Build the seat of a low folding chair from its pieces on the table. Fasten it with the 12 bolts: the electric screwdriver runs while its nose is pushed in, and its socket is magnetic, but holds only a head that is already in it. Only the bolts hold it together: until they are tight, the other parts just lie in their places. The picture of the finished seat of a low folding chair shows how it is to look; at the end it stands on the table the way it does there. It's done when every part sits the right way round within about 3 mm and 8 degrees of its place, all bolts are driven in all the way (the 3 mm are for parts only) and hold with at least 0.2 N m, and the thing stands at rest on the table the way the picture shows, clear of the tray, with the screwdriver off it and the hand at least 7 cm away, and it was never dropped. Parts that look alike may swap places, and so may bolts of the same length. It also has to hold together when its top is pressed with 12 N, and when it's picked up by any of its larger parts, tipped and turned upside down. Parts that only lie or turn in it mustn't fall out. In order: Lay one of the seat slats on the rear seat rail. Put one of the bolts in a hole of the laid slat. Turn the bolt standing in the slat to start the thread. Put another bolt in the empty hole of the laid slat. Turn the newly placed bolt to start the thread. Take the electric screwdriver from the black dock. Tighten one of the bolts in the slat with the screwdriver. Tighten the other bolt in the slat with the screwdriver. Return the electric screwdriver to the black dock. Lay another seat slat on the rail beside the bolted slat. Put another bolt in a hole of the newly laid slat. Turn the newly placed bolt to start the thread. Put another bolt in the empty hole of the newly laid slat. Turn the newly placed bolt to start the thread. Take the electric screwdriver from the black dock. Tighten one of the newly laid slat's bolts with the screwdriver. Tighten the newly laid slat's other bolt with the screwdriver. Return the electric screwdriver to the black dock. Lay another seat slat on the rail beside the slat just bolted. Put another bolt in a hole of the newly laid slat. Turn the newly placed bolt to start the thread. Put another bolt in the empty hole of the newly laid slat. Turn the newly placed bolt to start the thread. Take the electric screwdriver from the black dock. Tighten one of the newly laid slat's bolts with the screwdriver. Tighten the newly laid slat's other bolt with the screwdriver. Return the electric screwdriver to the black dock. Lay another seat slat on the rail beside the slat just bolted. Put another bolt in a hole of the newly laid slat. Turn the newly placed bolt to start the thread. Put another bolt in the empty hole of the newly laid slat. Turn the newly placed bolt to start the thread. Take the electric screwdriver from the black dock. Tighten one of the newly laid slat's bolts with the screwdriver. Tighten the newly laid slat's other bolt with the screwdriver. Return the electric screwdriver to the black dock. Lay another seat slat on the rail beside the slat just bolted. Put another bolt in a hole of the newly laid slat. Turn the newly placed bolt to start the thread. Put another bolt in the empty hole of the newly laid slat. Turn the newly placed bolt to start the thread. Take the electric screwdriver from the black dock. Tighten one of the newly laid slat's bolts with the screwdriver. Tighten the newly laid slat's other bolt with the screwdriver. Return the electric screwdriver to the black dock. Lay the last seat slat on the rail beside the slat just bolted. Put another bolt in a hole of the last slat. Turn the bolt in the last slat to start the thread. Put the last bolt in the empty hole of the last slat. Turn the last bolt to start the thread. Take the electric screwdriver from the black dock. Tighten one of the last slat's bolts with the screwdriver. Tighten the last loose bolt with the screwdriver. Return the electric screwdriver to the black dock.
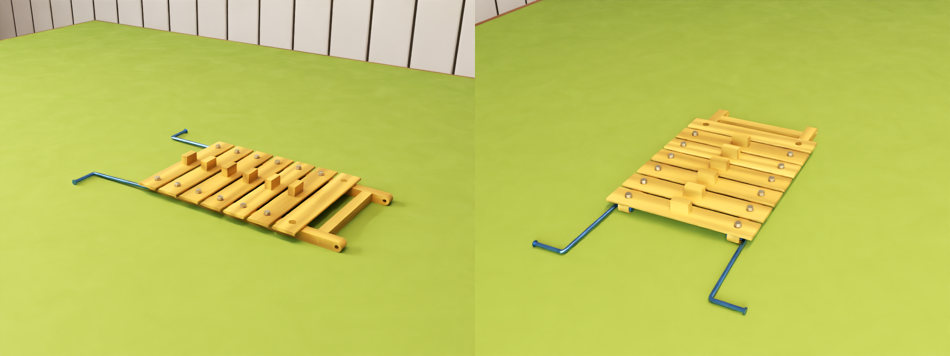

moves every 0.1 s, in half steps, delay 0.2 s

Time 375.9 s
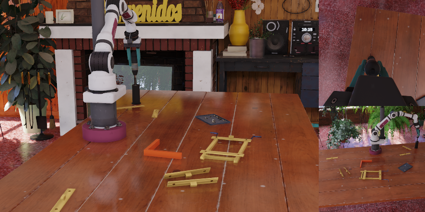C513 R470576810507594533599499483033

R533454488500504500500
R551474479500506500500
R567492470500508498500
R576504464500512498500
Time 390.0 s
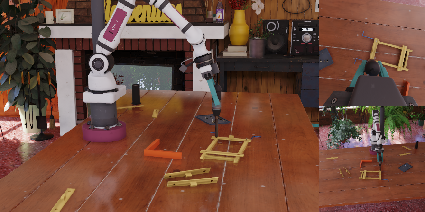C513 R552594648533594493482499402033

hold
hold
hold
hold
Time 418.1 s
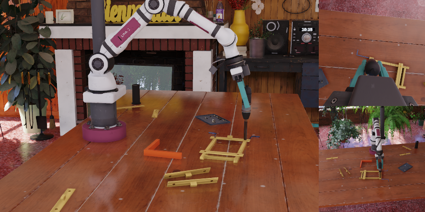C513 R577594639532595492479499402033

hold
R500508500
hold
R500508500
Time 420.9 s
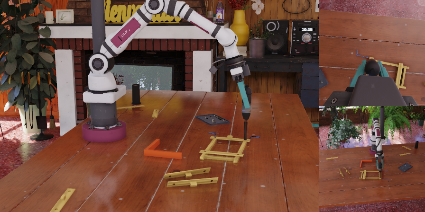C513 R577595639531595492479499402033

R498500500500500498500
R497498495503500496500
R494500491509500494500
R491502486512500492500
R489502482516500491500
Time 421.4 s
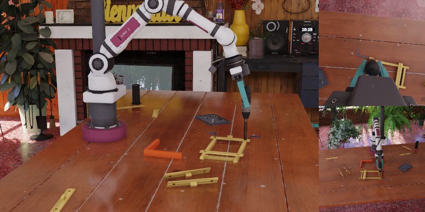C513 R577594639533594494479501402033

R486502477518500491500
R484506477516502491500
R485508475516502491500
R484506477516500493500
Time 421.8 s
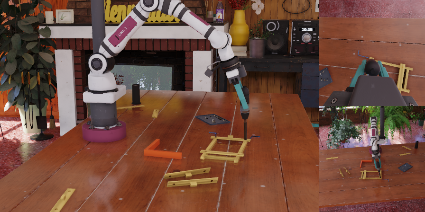C513 R575594635541591507480516403033

R484508477513500494500
R484508478514500493500
R484508477514500493500
R486506479511500496500
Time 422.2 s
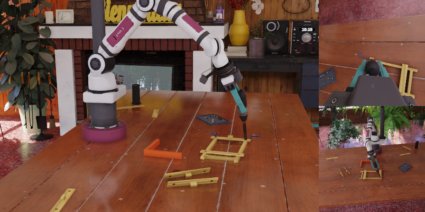C513 R572595630549585519482531407033

R489506486509500498500
R493500493
R499494496502500498500
R499486494
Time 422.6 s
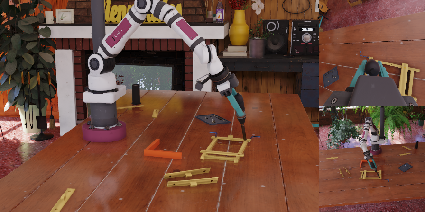C513 R570597627553580526484540410033

R496482491
R495482493
R497486495
R496492497
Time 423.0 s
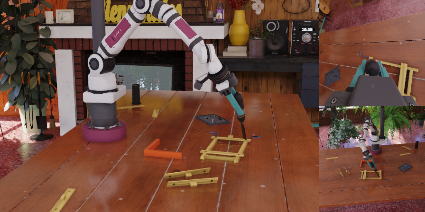C513 R569594625553580527484541410033

hold
R500498500
hold
hold
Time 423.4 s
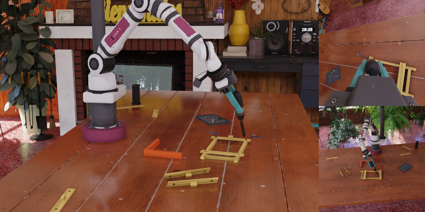C513 R569593625553580527484541410033

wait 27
R501498504
R502496513
R503494525500496502500
R506492544498492502500
R506488560498490502500
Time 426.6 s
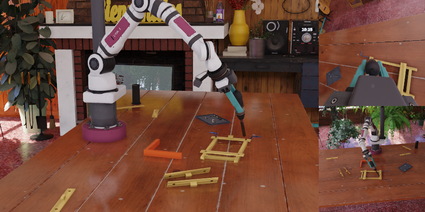C513 R569592627553580527484541410033

R508484575498488502500
R508484583500486502500
R505484587500484502500
R501486586497484504500
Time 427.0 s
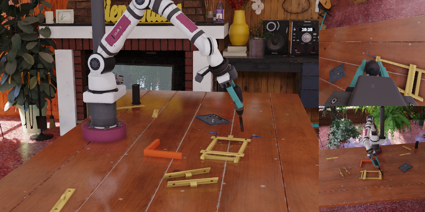C513 R571590640550582529490538408033

R497490585497484504500
R495492587498482502500
R494488591498482502500
R496484591498482502500
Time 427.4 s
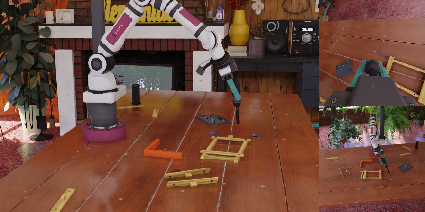C513 R571588659544584532500536407033

R494484591497480504500
R492486590496480501500
R489488587496480501500
R485492587498480502500
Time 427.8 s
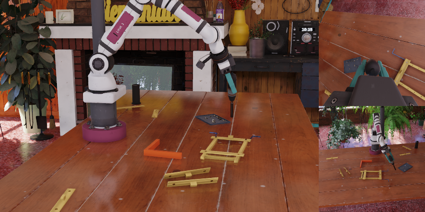C513 R570585678538586535513533406033

R481492584498480502500
R477492583496480501500
R475492585496480501500
R473492586496480501500
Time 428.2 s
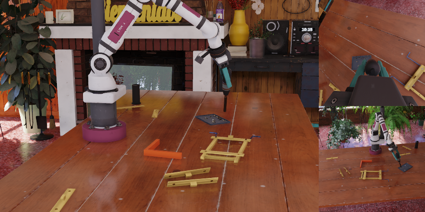C513 R566584696532587537526529408033

R471490584496480501500
R472488582496480499500
R468488581496478499500
R464488579496478499500
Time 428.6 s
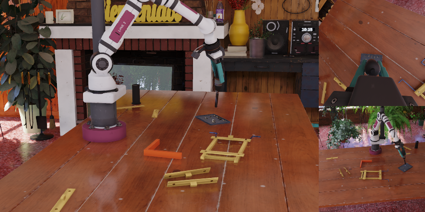C513 R561582714526589537539525411033

R463488576496480499500
R463488576496480499500
R461486576496478499500
R459484575496478499500
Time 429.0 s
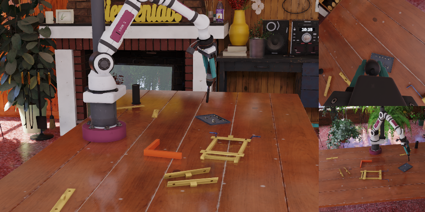C513 R554580729521590537551522417033

R457486571496480497500
R458490569496480497500
R456492569496480497500
R452494570496480499500
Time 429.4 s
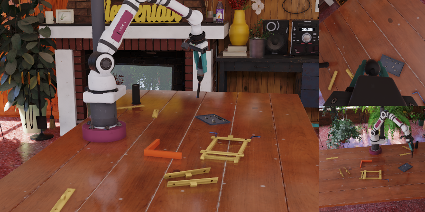C513 R544577747517592536565517426033

R448492569496480497500
R444490566496480497500
R442486564496480497500
R441486562498480498500
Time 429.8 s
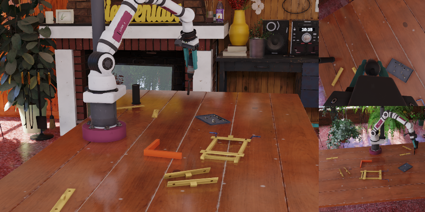C513 R534576762513593534575513435033

R441486562498480498500
R439486561498480498500
R437486559499480496500
R434486556499482496500
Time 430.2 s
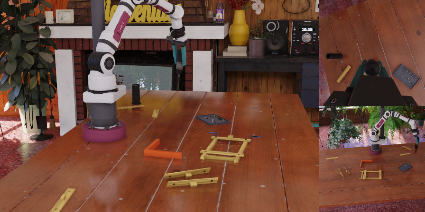C513 R521573775510594533584510447033

R434486556497482495500
R432488556498482498500
R429488551498482498500
R427488549499484496500
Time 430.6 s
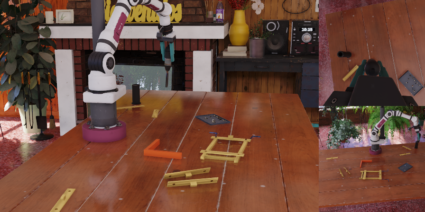C513 R509571786510594533590506457033

R425488548501484496500
R423490548500484498500
R424490544500484498500
R425488538500486498500
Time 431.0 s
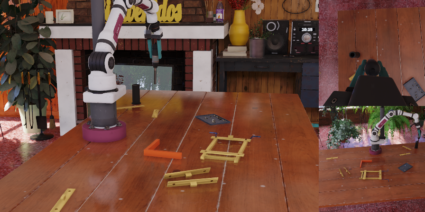C513 R494569797508594532595502468033

R428490537500488498500
R434494534500490498500
R450502527500492498500
R468512518500494498500
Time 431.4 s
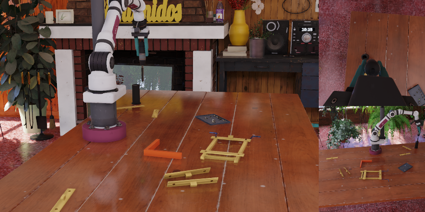C513 R478567806507594532598500478033

R484522509500496500500
R493530503
R498538500
R500544500
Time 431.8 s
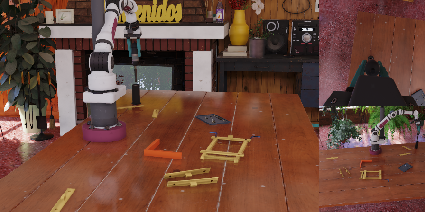C513 R470570810507594533599499483033

R500550500
R502554498
R502556498
R500552498
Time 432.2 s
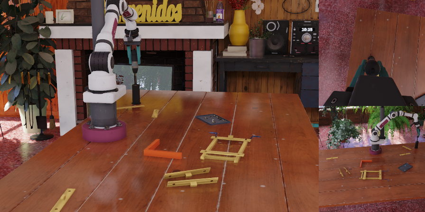C513 R470581810507594533599499483033

R498544498
R498534498
R500522500
R502514500
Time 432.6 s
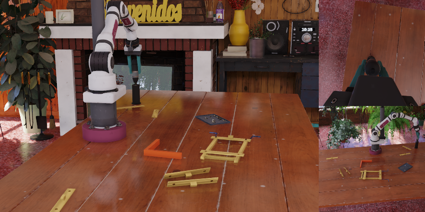C513 R470592810507594533599499483033

R500508500
R500506500
R498504500
R498504498
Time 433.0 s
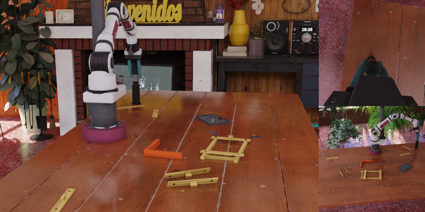C513 R470595810507594533599499483033

R498502498
hold
hold
hold
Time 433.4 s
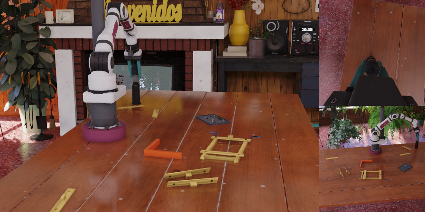C513 R470595810507594533599499483033

hold
R498504498498500502522
hold
hold
R500500500
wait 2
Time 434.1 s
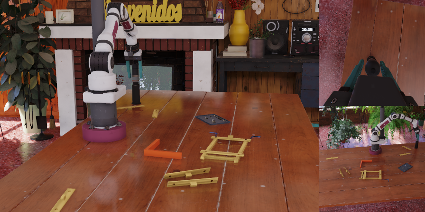C513 R470596810507594532599499483055

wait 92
R500498500
R500488500
R502472500
R502452502
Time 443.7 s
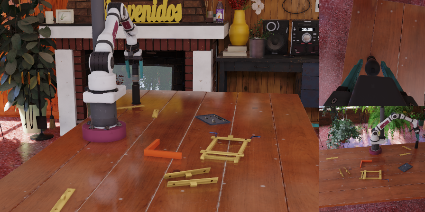C513 R470595810506594532599499483055

R500436502
R500418502
R502414498500502500500
R508426489500506502500
